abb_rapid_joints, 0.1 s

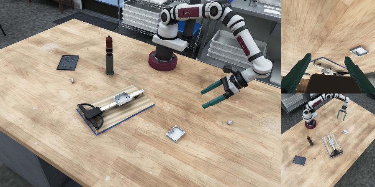R joints -63 60 63 -62 106 -72, 292 325 862, 23 -60 -76, 93 36 0, 80. Camera 1030 378 1448, -68 -33 -66, -50 86 8
MoveAbsJ [-63.4,60.1,62.6,-61.9,105.8,-72.3], vmax, fine, tool0;
g_MoveTo 80.0;

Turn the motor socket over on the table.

MoveAbsJ [-72.7,64.6,59.4,-71.6,103.1,-77.6], vmax, fine, tool0;
